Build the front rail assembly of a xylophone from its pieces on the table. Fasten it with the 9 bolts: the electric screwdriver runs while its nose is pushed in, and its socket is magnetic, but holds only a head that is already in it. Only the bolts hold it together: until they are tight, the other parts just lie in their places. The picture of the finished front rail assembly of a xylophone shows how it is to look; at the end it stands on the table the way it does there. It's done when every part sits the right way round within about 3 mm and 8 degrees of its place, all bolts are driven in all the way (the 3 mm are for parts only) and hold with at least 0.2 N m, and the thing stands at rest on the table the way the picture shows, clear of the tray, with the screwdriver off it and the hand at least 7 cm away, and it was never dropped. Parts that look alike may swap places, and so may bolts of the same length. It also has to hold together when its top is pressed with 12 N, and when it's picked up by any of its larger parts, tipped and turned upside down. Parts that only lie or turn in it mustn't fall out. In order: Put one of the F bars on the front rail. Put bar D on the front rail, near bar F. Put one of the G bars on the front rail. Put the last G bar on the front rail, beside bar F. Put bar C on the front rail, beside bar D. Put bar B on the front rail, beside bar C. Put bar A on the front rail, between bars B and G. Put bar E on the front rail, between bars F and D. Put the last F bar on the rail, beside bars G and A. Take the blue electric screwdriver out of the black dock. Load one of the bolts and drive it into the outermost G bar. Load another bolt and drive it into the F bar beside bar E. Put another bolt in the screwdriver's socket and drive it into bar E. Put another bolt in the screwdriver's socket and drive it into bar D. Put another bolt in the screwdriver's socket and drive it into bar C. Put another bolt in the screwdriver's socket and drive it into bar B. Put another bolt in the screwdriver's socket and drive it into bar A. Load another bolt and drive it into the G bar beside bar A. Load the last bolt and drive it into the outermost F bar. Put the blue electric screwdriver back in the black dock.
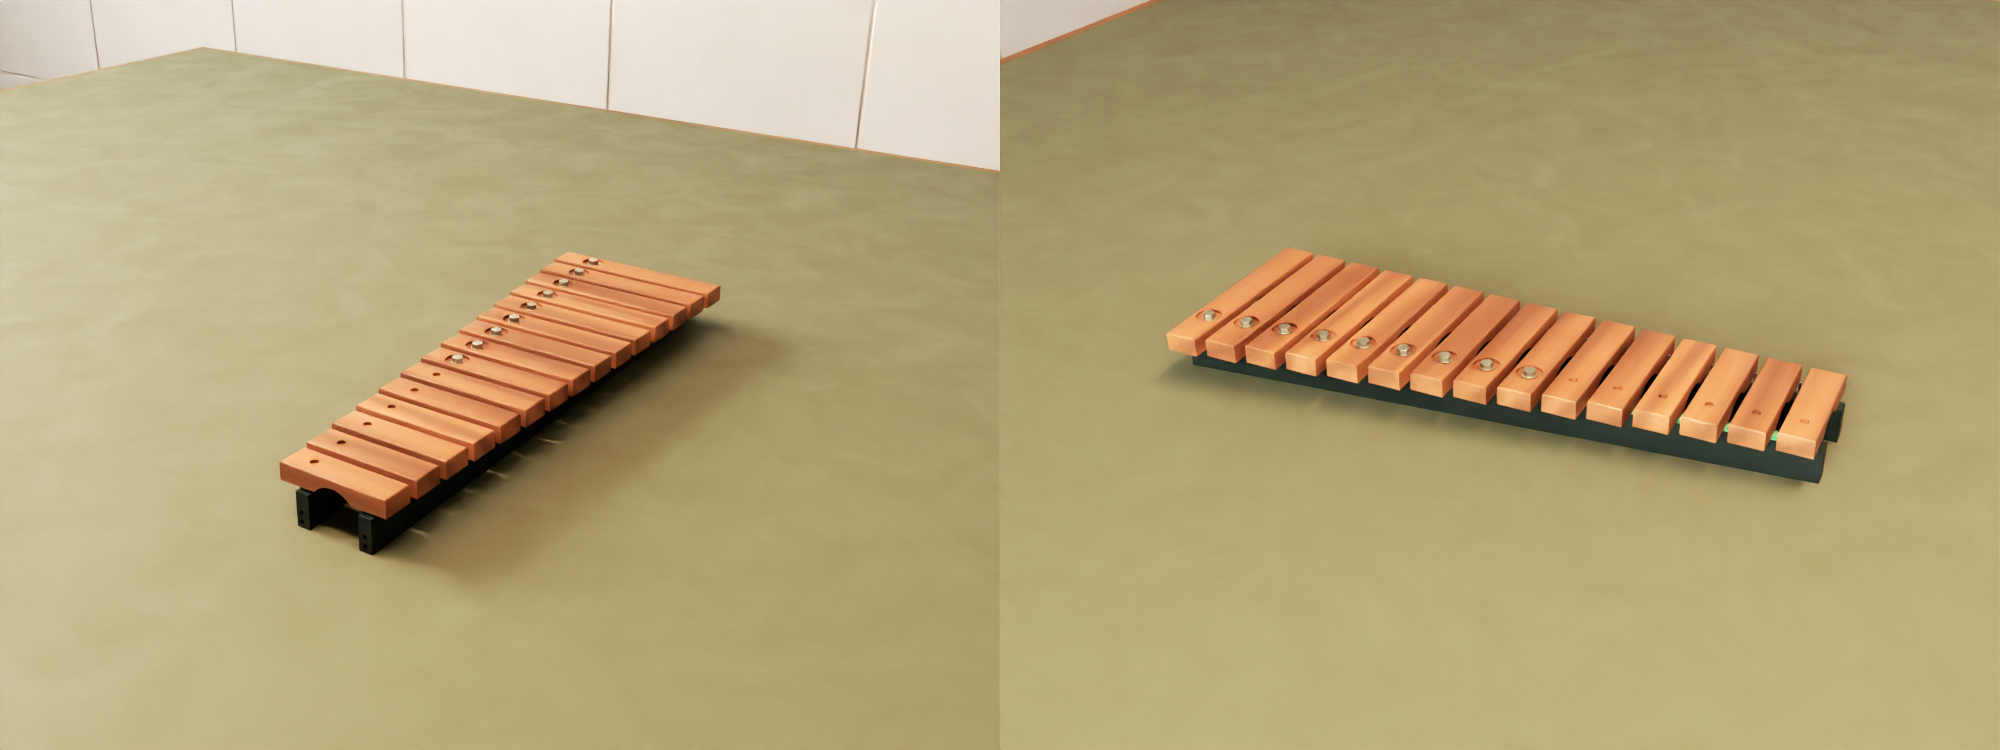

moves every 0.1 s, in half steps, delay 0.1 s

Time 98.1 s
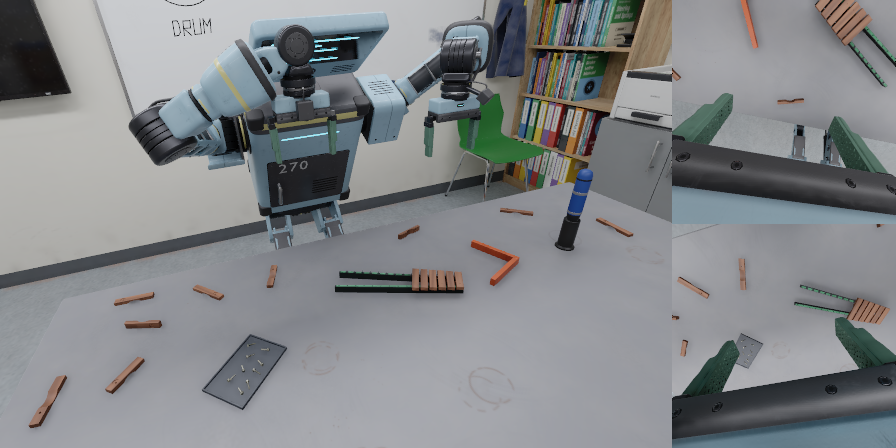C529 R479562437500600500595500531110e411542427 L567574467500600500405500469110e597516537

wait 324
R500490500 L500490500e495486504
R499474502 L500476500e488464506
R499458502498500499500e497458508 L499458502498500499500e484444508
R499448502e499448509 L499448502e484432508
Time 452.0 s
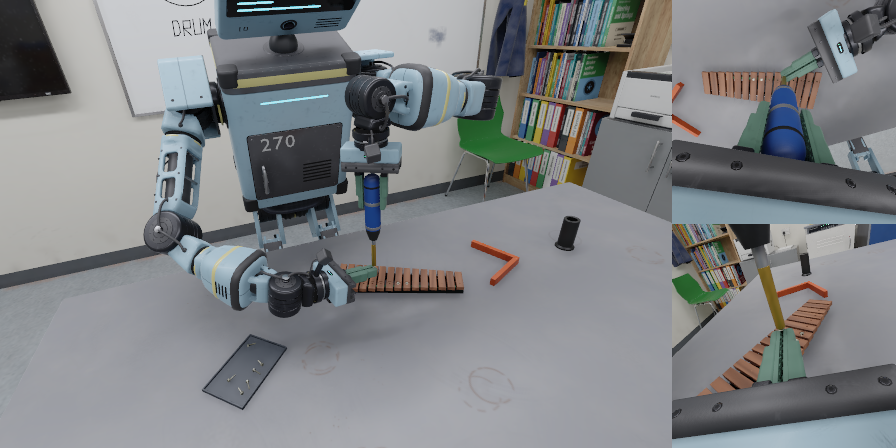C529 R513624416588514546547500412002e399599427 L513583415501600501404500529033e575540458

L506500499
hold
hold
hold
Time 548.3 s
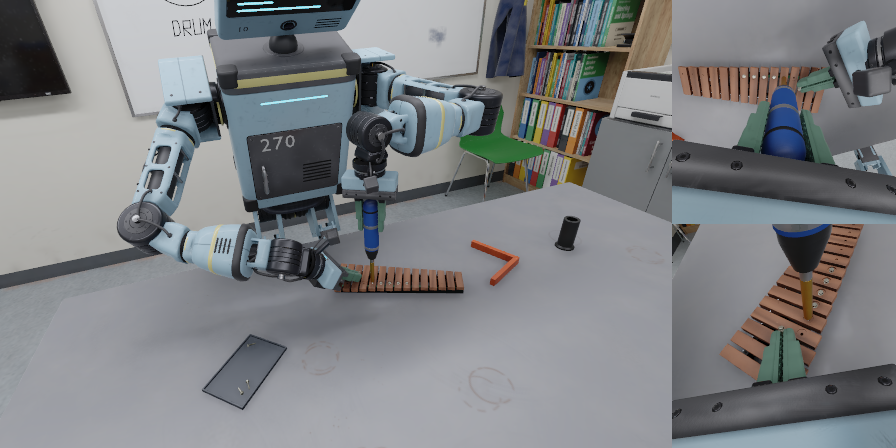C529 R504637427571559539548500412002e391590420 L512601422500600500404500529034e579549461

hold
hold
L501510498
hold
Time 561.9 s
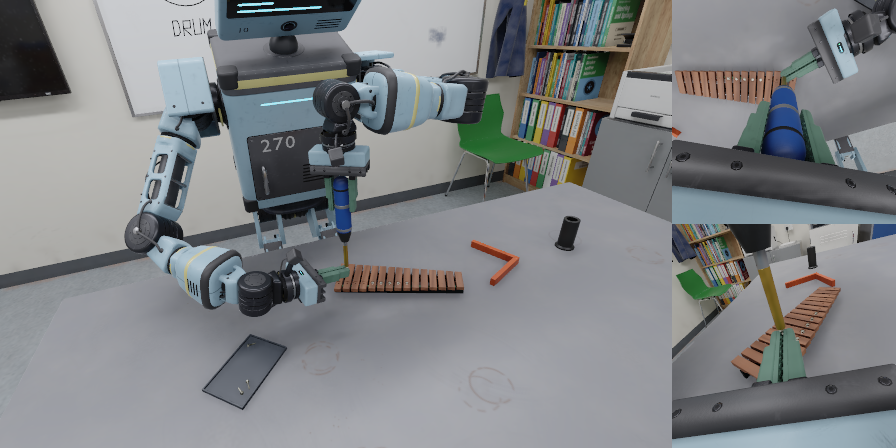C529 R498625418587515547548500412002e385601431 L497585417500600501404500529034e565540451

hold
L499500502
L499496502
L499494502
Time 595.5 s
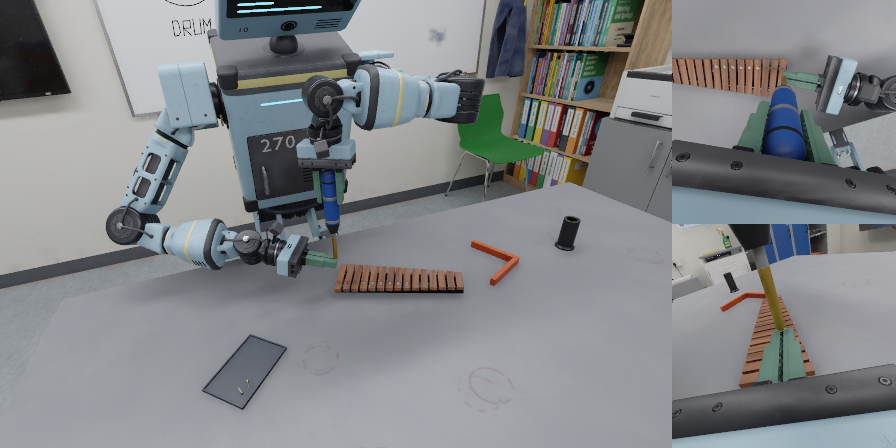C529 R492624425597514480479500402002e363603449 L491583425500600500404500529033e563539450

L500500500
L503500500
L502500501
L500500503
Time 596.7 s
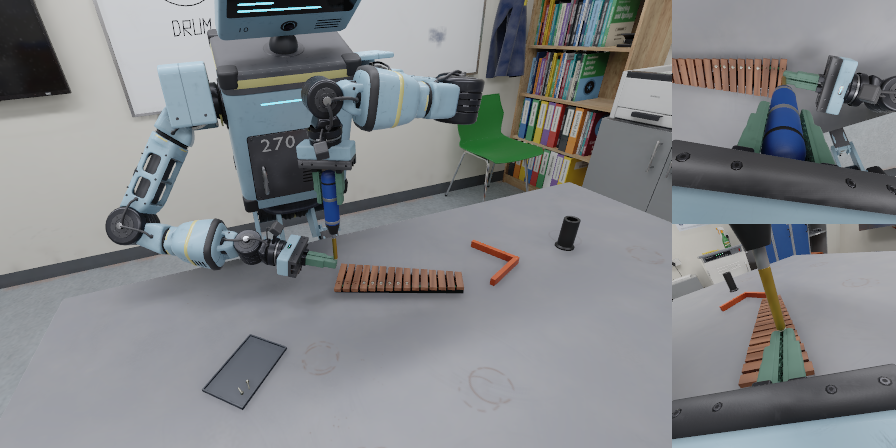C529 R492624425597514480479500402002e363603449 L491583425500600501404500529033e563539450

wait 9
L500502500
L499504502
L498508503
L499510502
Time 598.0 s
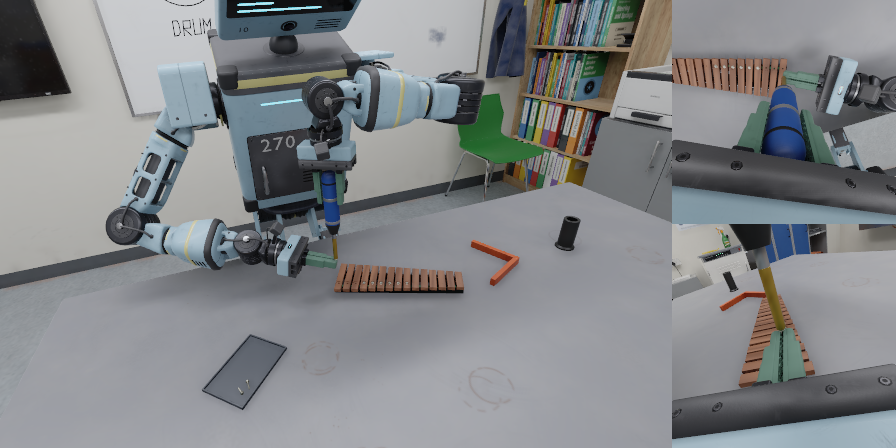C529 R492625426597515480479501402002e363603449 L491584425500600501404500529033e563540450

L497510500
hold
L500504500
L500498500e503492502
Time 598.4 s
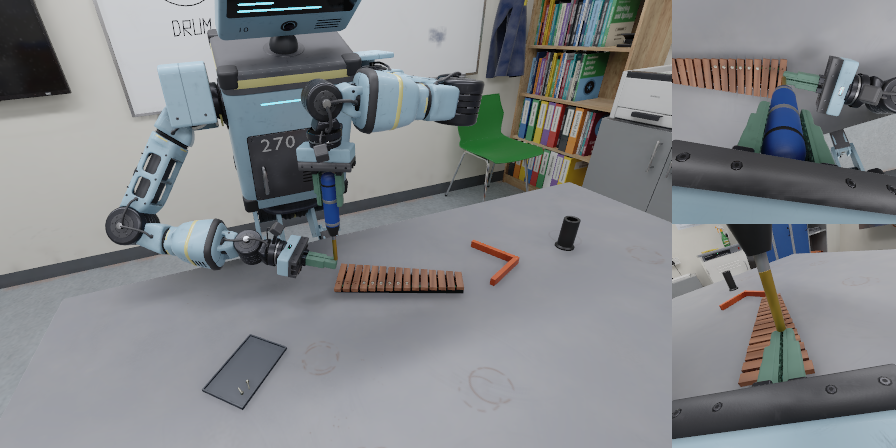C529 R492625425597515479479500402002e363603449 L491585425501600501404501529033e563540450

L499494502
L499494502
hold
L498498499
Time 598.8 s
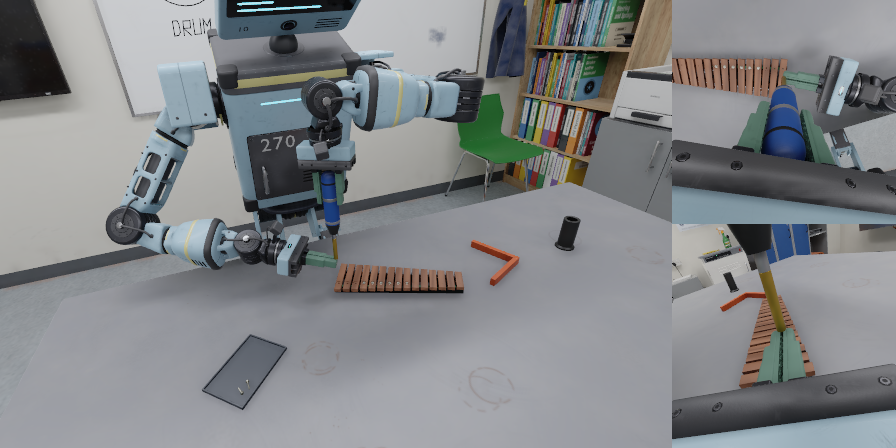C529 R492624426597514480480500402002e363603450 L491584425501600501404501529033e563539450

hold
hold
hold
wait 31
R500500500500500500514
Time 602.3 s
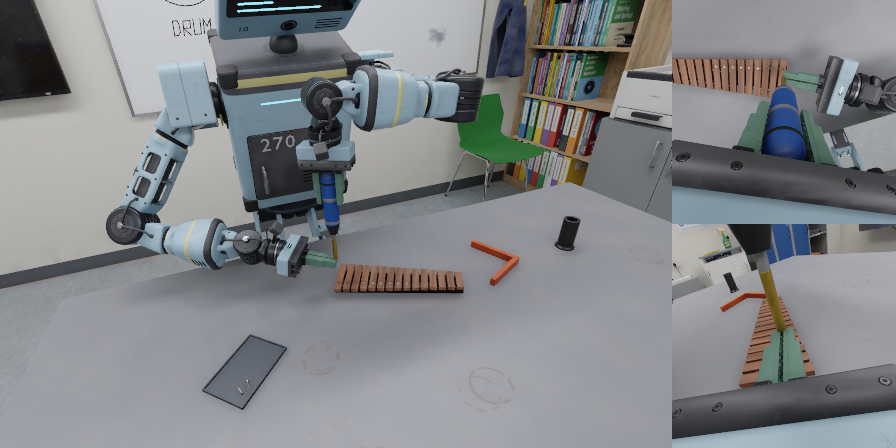C529 R492624426597514480479500402002e363603450 L491584425501600501404501529033e563539450

R500500500500500500513
hold
hold
hold
R494500501
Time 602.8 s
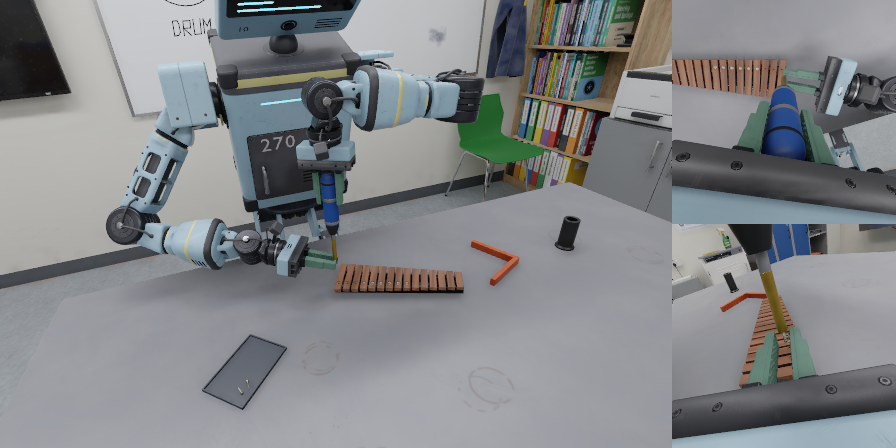C529 R492624426597514480479501402015e363603450 L491584425500600500404500529033e563539450

R486498502
R476494500500498500500 L502498501
R465490494503494500500 L504498501
R458486477511486498500 L514504498
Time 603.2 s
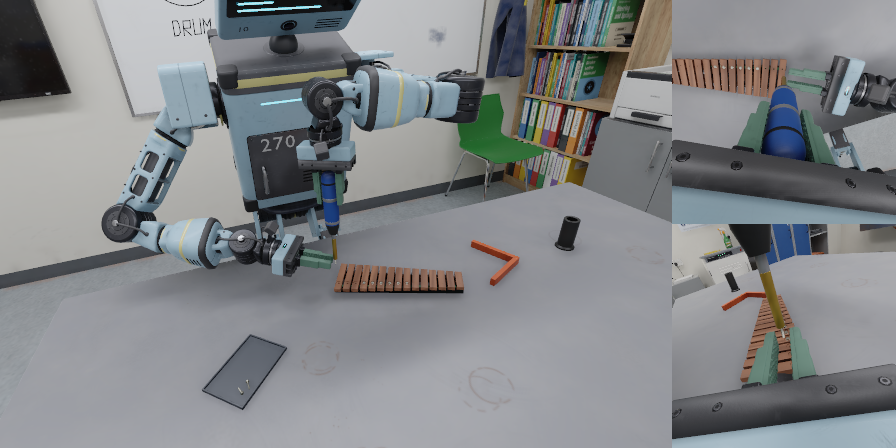C529 R487623425597514482481501402015e359600450 L491584425500600500404500529033e563539450

R454484457517476500500 L521510495
R458482442521470505500e478422428 L529514494
R458482432523468512500 L535514493
R456488428527468524500e501422427 L535518493
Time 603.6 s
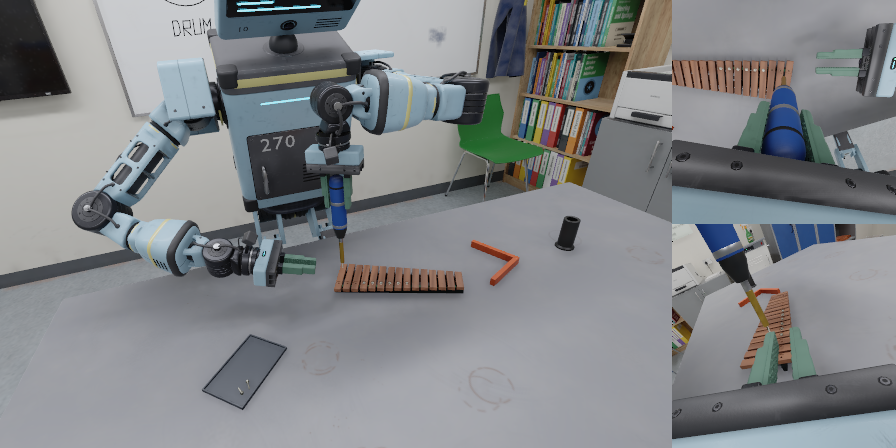C529 R477619414598519504501516401015e354584436 L497587424500600500404500529033e568541453

R453496422529472535500e512428432 L531524495
R448506418526478549500 L522524496
R448506415525486558497 L511522498
R448512415522498568500 L504520501
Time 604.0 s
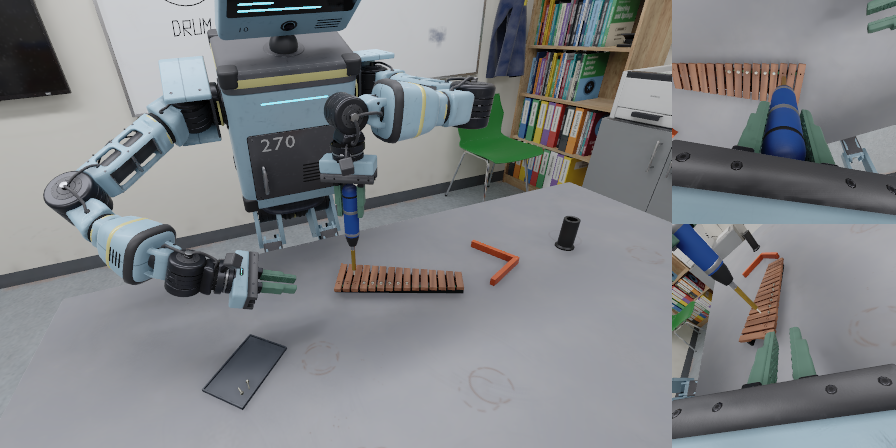C529 R467620396585546526508537408012e359568421 L502593423500600500404500529033e572544455

R446518411518510577500 L502514501
R443524405511526584500 L500504500
R441534403506540588497 L500500500
R442544406497552586506
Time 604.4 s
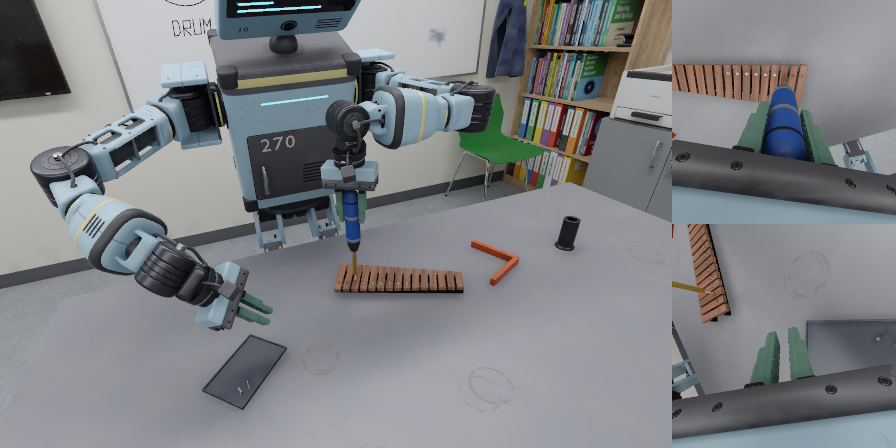C529 R454625376548585521467540414008e371552410 L502595423500600501404500529033e572545456

R444552413489560583500
R456552428484554567500
R469550451485542548500
R484542474490526527500
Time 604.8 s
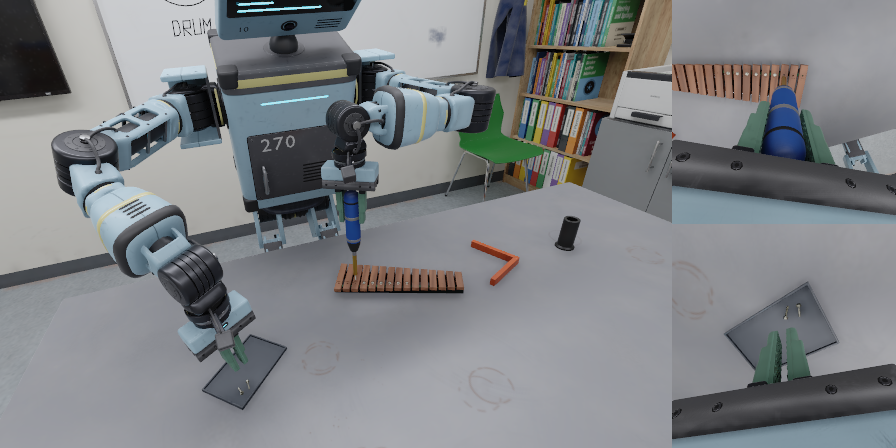C529 R444635360505600502425505435008e387547404 L502595423500600501404500529033e572545456

R496532492495510511500
R500520500498502503500
hold
hold
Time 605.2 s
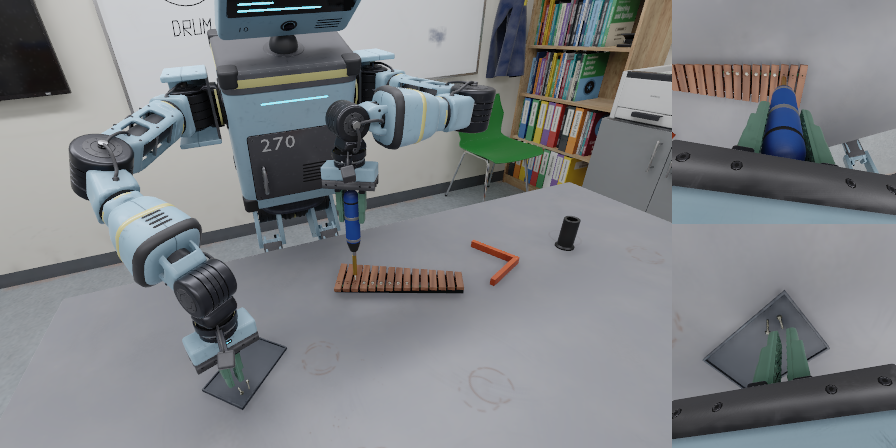C529 R443640358500600500421500438008e391549403 L502595423500600501404500529033e572545456

hold
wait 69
R500502500
R500506500 L500502500
R501510498 L498506499
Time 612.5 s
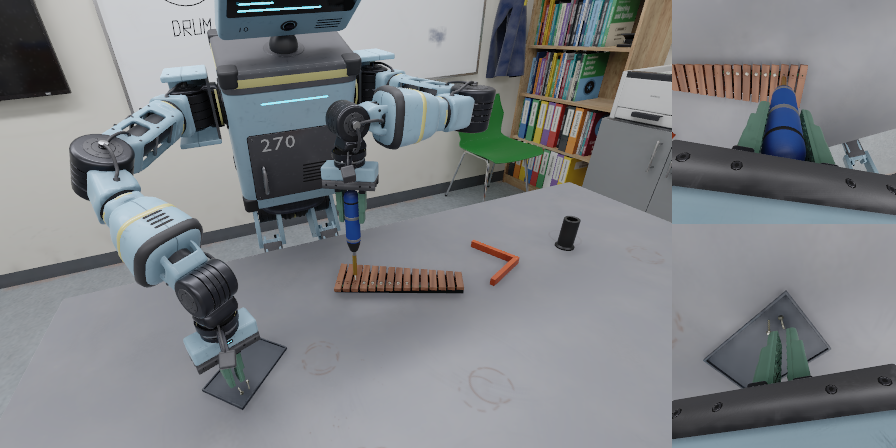C529 R443640359500600500421500438008e391549403 L502595423500600500404500529033e572545456

R500514497500498500500 L498510499
R498518499 L500510500
R500518500 L500508500
R500512500
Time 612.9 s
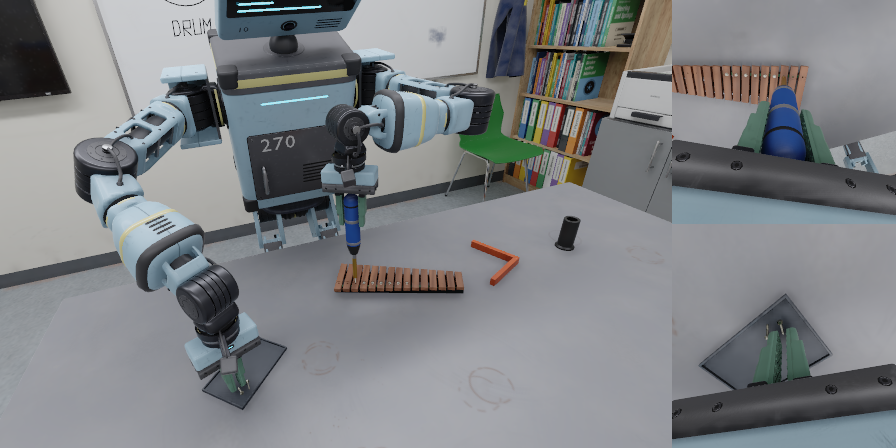C529 R443644358500600500422500438008e392552403 L502597423500600501404500529033e572547456

R500508500 L501500498
R500506500
L502500501
R500500500500500500492
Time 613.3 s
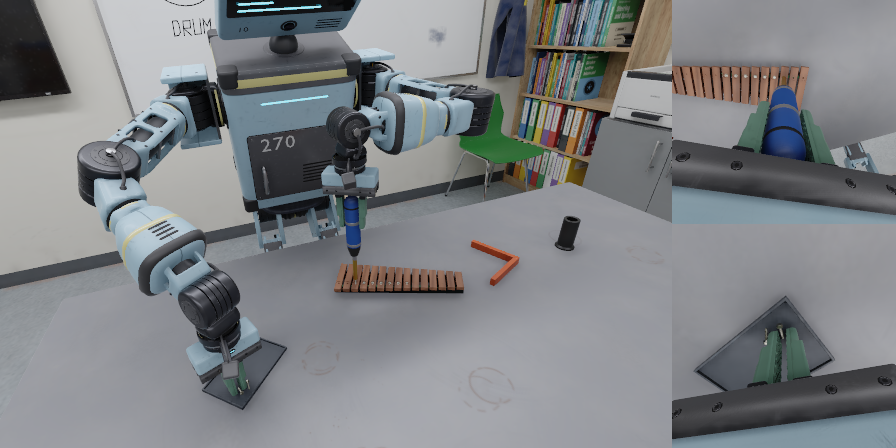C529 R443645358500600500422500437008e393553403 L502598422500600501404500529033e572547456

L500500503
L498500503
L496500502
hold
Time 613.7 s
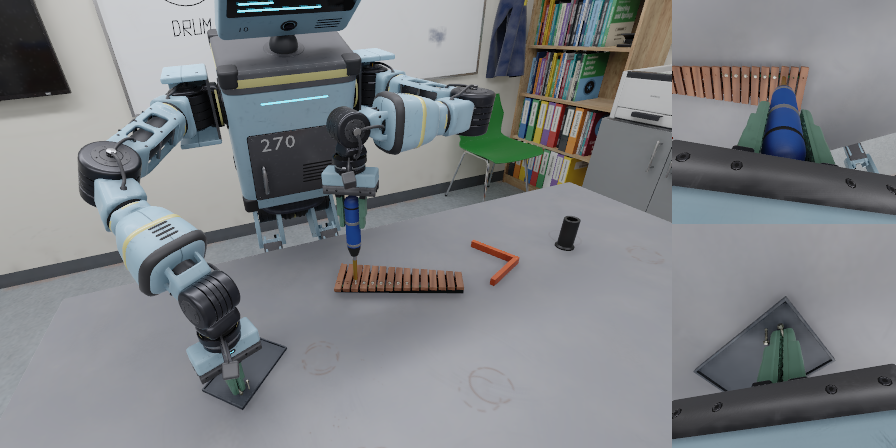C529 R443645358500600500422500437002e393553403 L502598423500600500404500529033e572547456

L500498497
L501496496
L501498498
hold
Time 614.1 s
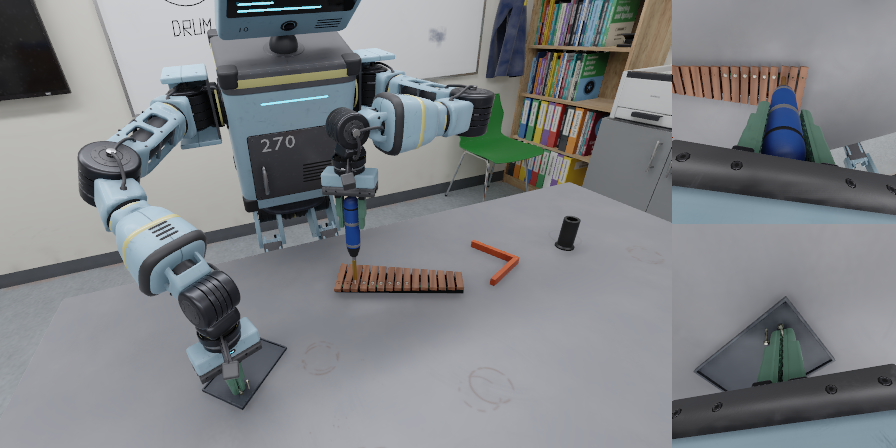C529 R443645358500600500422500437002e393553403 L502598422500600501404500529033e571547456

L502500501
L502500501
hold
hold
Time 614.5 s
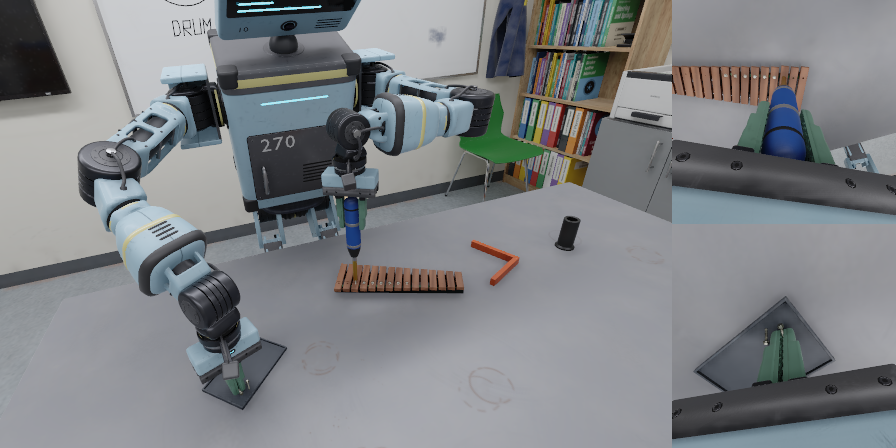C529 R443645358500600500422500437002e393553403 L502599423500600500404500529033e572547456

hold
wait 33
R500496500
R500488503
R508474513502492494500 L499500502
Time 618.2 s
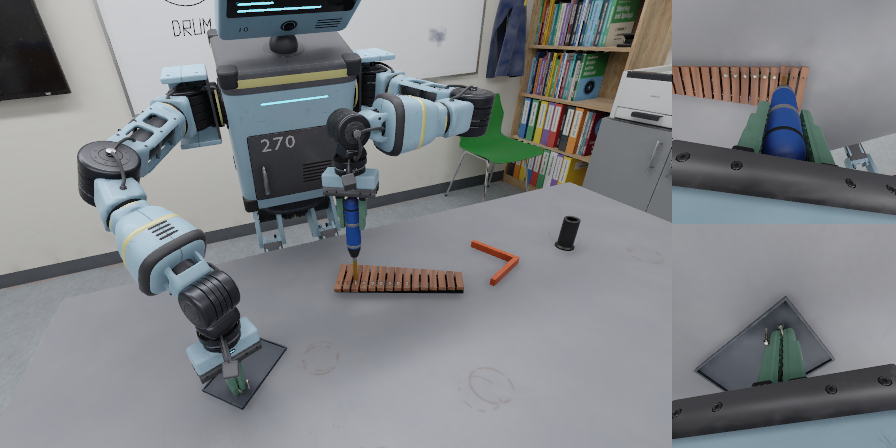C529 R443644358500600500422500437002e392552403 L502599423500600501404500529033e572547456

R517464525505480489500
R528458543507468483500 L499502502
R539456558508458476500 L499502502
R547460571508450469500 L502504501
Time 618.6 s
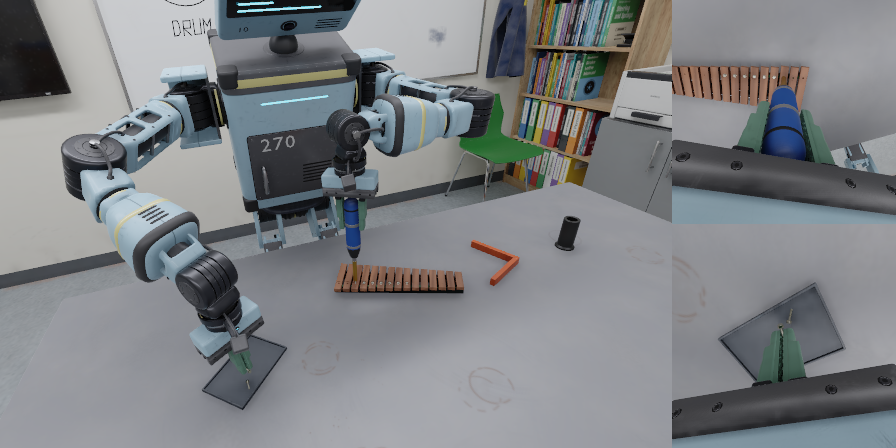C529 R449636367512599505439512422002e385548404 L502600423500600500404500529033e572548456

R553466580507446463500 L502502501
R557478588505446459500
R561488593503446455500e471524513 L501498498
R561492593500448456500 L503500500
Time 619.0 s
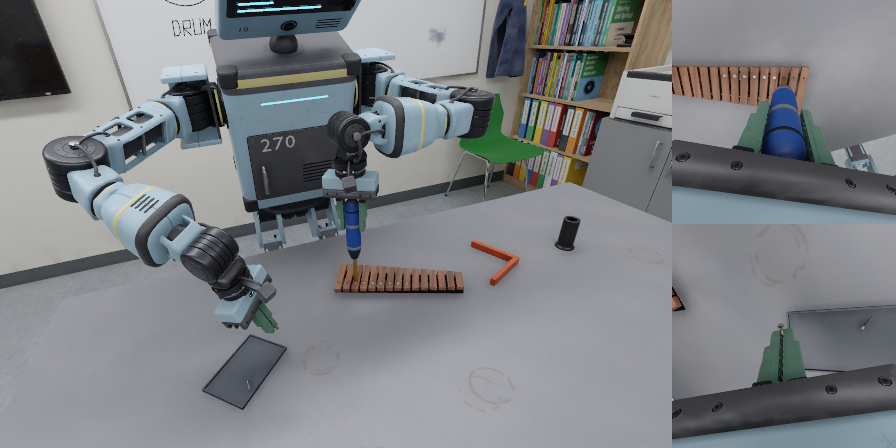C529 R461630386536592518481526406002e377551407 L502600423500600500404500529033e572548456

R560494591497452456500 L500500503
R560494591492456453500
R562492592489458450500 L498500503
R562492589488462452500 L497500500
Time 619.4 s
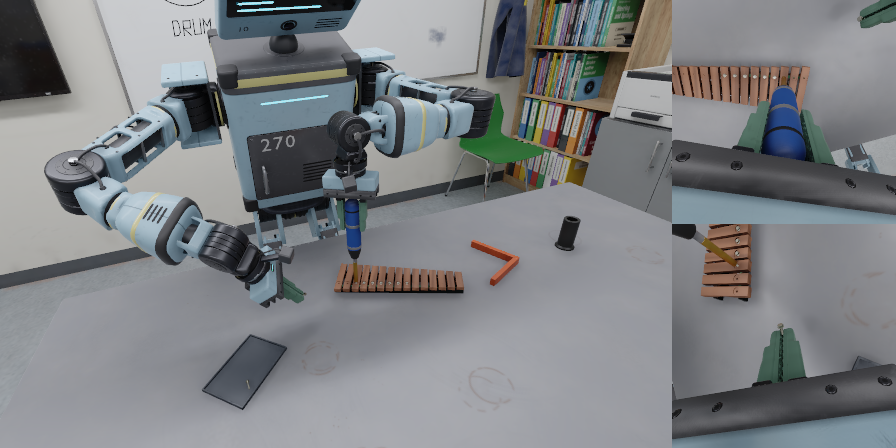C529 R474628406557577530523520405002e373560410 L502600423500600500404500529033e572548456

R560492585488466455500 L496500499
R552498572488474462500 L498500496
R547506558491482471500e514540508 L501500496
R543518543496490482500 L502500497
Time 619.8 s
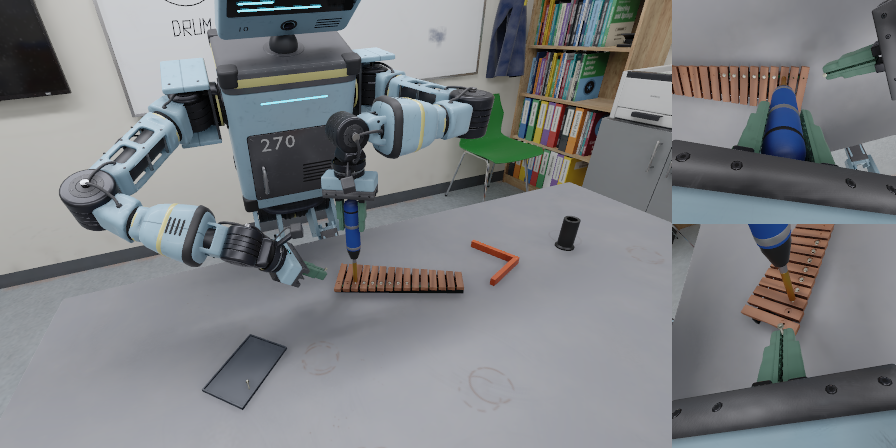C529 R486628422570561537545503411002e375570413 L502600423501600501404500529033e571548456

R538530530497496490500 L503500500
R530530519 L503500502
R522528514 L500500503
R513522507500500500500
